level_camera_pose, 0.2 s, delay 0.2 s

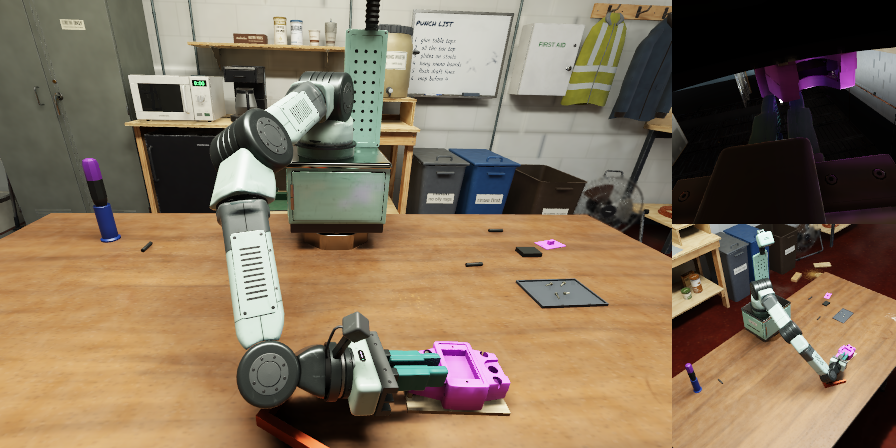R 143 364 333, 98 14 17, -17 0 99, 12. Camera 1187, 1 41 91, 100 -3 0
R536591333598514517483500599012

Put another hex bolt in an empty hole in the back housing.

R530585333598514517483500599026
